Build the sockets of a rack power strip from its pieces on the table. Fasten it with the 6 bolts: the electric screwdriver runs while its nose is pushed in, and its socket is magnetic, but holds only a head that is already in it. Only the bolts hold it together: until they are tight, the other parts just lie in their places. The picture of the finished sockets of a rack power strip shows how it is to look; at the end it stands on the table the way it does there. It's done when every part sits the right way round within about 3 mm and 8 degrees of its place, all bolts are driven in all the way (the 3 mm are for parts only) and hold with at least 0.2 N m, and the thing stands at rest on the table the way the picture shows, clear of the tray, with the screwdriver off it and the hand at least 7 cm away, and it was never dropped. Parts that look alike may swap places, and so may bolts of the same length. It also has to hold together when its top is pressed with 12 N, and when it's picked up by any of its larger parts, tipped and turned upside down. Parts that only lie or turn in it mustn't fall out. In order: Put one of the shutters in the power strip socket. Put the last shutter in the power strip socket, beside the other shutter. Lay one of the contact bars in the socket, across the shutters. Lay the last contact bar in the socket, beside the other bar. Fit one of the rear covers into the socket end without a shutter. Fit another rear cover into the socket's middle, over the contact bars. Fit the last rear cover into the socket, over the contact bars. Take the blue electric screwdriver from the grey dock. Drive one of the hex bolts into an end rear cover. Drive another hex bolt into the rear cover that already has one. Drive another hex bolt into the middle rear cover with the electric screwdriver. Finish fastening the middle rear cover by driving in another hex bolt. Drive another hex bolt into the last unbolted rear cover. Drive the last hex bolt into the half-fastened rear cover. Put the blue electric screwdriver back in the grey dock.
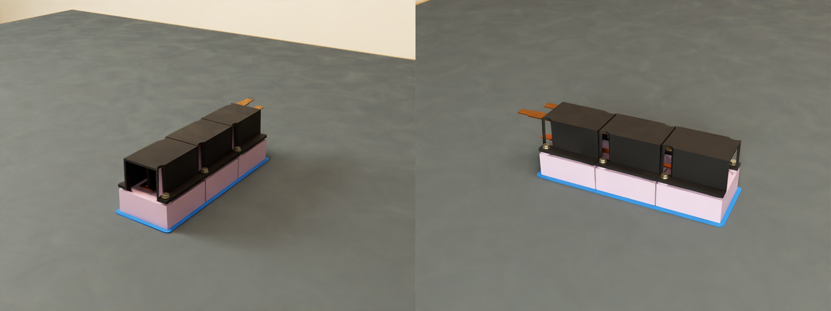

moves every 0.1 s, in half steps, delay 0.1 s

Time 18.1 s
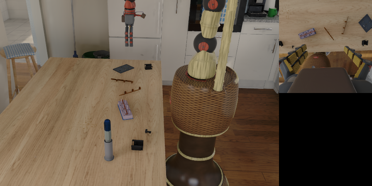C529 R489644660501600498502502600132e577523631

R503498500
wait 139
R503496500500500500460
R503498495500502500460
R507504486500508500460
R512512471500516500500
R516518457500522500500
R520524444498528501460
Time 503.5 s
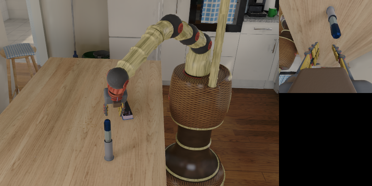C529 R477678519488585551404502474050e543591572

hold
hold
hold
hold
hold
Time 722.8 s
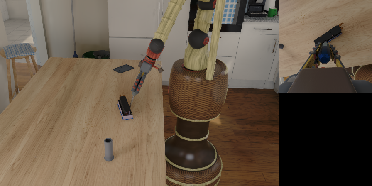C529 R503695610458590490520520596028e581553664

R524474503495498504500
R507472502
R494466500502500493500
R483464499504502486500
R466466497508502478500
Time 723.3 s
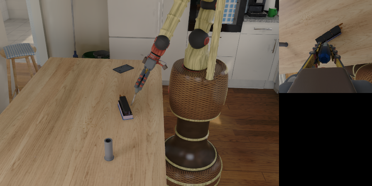C529 R504688610461591489521521596028e582547666

R456472495508500469500
R455480491508500467500
R460486490507500471500
R471488493506500479500
R482488497502500487500
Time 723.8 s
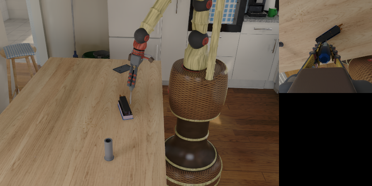C529 R493684608488599496525507597028e566545657

R493492501500500494500
hold
hold
hold
hold
hold
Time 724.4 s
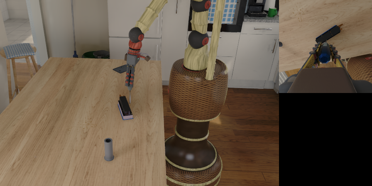C529 R492684607489599496525506597028e564546656

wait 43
R501492507
R500490518
R496486535500496500500
R493482553500494500500
R487478571500494500500
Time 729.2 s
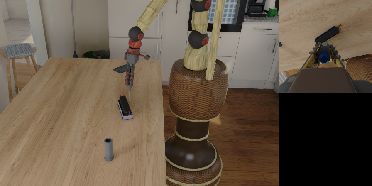C529 R491683612489599496523507597028e566544660

R483478585501494502500
R480480588503492500500
R483486588503490500500
R481490586503490500500
R481496589503492500500
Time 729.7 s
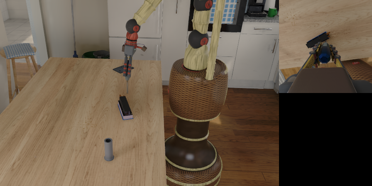C529 R486679636490599495514507599028e568542669

R481498592503492500500
R481498595503492500500
R482496596503492500500
R483496595503490500500
R485498597503490500500
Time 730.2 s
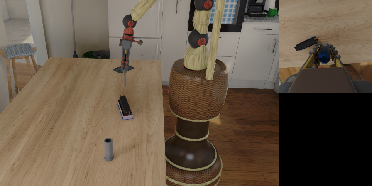C529 R481679658491599495508506600028e567541676

R483500598503492500500
R482502599503492500500
R480502598503490500500
R481504595503490500500
R482504594501492502500
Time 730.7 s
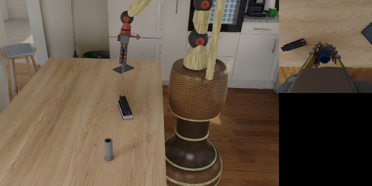C529 R475681684491599494499506600028e562543684

R483506595501492502500
R482508596503492500500
R482512596503492500500
R482512596503492500500
R482512596503490500500
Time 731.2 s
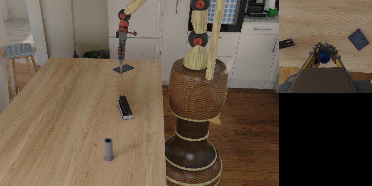C529 R470684709492599494491506599028e555547694

R481512595503490500500
R482514594503492500500
R484518592503492500500
R482522591503492500500
R481526586501492502500
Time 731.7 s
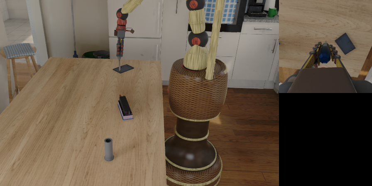C529 R465689734493600494483505598028e546553706

R482526578501492502500
R484524568503492500500
R488516554504494502500
R494506536
R498498520501498502500
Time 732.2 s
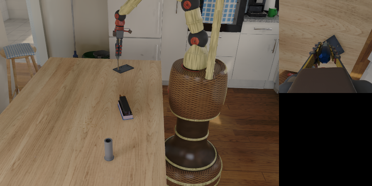C529 R461696752493600494476504597028e540560715

hold
hold
hold
R502496499
hold
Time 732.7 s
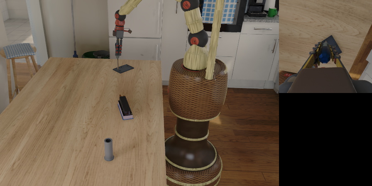C529 R460696754493600494476504597028e539561716

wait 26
R504496499
R507498499
R510498499
R510498499
R512500498
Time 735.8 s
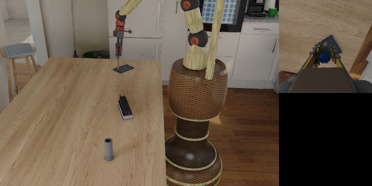C529 R461697754493600494476504597028e540561716

R510500497
R507500499
R504500499
R503502497
R502502496
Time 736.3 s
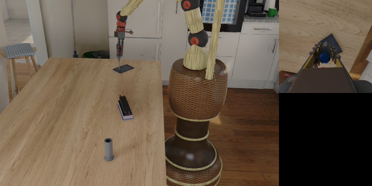C529 R463698755493600494476504597028e540561716

R502500496
R503500497
hold
R502494499
hold
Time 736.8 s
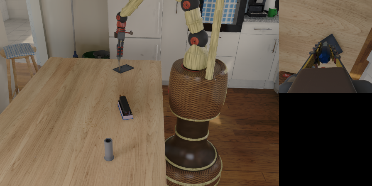C529 R463699754492600494476504597028e540561717

hold
R503494497
hold
hold
hold
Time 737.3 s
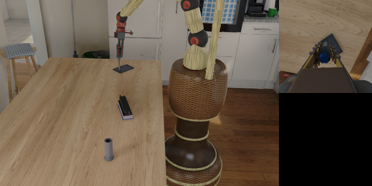C529 R463699754493600494476504597028e540561716

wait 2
R502496499
R502496499500502500500
R504496499500506500500
R506498498500520500500
R507498496500540500500
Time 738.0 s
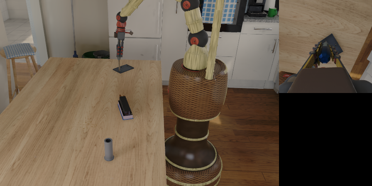C529 R463699755492600494482504598028e540561716

R509498495500560500500
R510498494500576500500
R512498495500584500500
R512498495500586500500
R512498495499586498500
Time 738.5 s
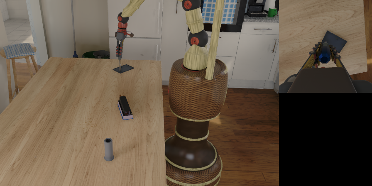C529 R466699754490600500541504591028e542559714

R510498497499588498500
R510498497500588500500
R510498497500588500500
R510496497500586500500
R507496496499586498500
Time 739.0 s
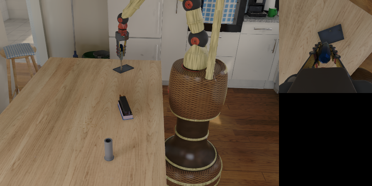C529 R469699754493600507594504533028e541558711

R506496495500578500500
R506496492500562500500
R507496489500542500500
R505496488500522500500
R504496489
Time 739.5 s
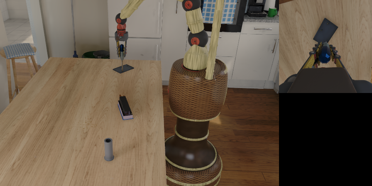C529 R471699752498600509597504478028e540559710

R502494490
R503490495497502500500
R504486502496502501500
R507484515488506505500
R513490531478514508500
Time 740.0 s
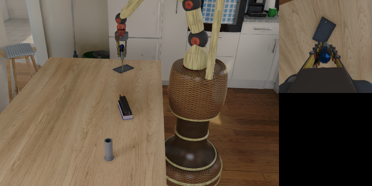C529 R472698751498600507597503475028e542558711

R522498547468522511500
R528504558460526515500
R530508561457526518500
R532512557457522521500
R531518552458514522500
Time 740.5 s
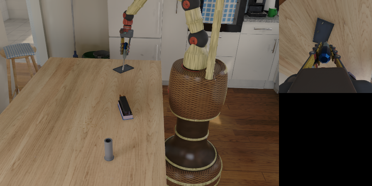C529 R478700764484596476589503455028e546564731

R527522548458508522500
R523528546460502524500
R522534544460500524500
R522540542458502525500
R521544537458502525500
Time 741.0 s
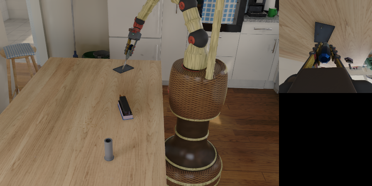C529 R483708776465574443587502450028e549585756

R518546534460502524500
R517546530461500522500
R514540522469500519500
R508530512478502514500
R504514505486502509500
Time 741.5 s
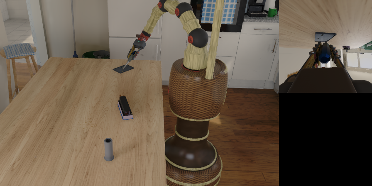C529 R487721785453541422586501449028e551615774

hold
hold
hold
hold
hold
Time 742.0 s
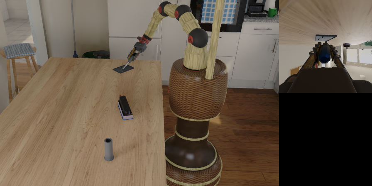C529 R487722785452539421586502449028e552617775

hold
R503496497
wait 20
R502496493
R502498490
R504500486
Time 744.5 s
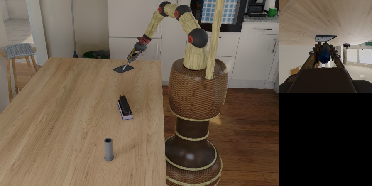C529 R487723784452539421586501449028e552617775

R504502483
R503502482
R500500484
R498498486
R496498485
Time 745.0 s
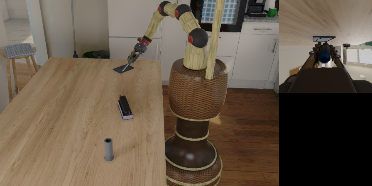C529 R487724780452539421586502448028e551616774

R496498485
R496498485
R497498487
R497498487
R498498488
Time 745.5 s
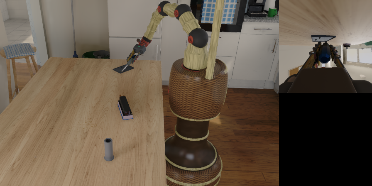C529 R486724777452538421586502449028e550616773

R498496491
R499496493
hold
hold
hold
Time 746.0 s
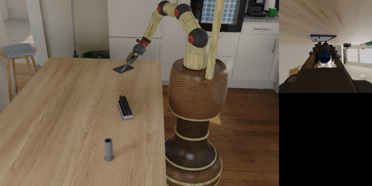C529 R485724776451538421585502448028e549615772

hold
R502496496
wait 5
R500498494
R499498493
R498498491
R497498490
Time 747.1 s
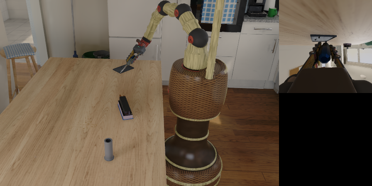C529 R485724775451538421585502448028e549615772

R497498490
hold
R498498491
hold
R498496491
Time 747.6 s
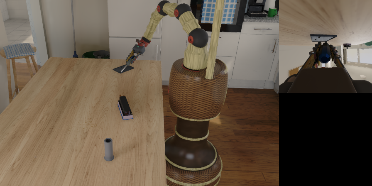C529 R484724775452538421586502448028e549615772

R498496494
hold
R500498497
R500496500
R502496506
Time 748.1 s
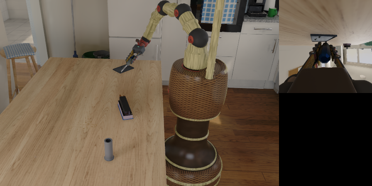C529 R484724775452538421586501449028e549615772

R506494510
R510492521
R513490528
R512490529
R510492528
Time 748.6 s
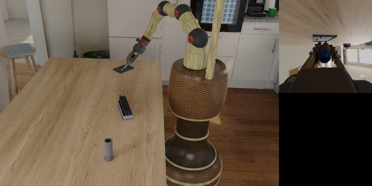C529 R486724780452539421586501449028e551617774

R508494519
R506494510
hold
hold
hold
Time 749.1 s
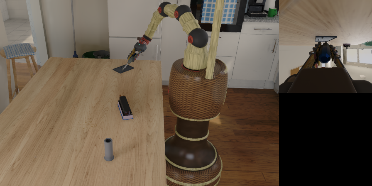C529 R487723784452539421586501449028e552618775

R502496499
hold
hold
hold
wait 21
R502488496504500499500
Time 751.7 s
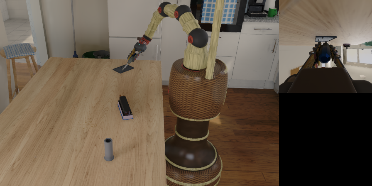C529 R487723784452539421586501449028e552618775

R500480494507500496500
R497464490515500493500
R496452483521500488500
R495438473527498485500
R495432460528498484500
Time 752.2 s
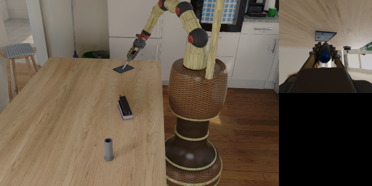C529 R486715781456554429586502448028e551599767

R495432441525496487500
R496436424521496488500
R497444413517494489500
R495446407515494490500
R497450403514494491500
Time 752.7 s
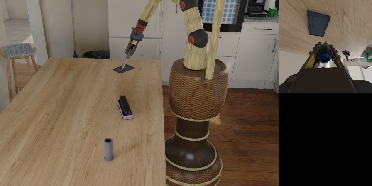C529 R484700761465572440588503452028e551572745

R501454399514494491500
R500458401515494493500
R495462402515494493500
R491468400514494491500
R489472397514494491500
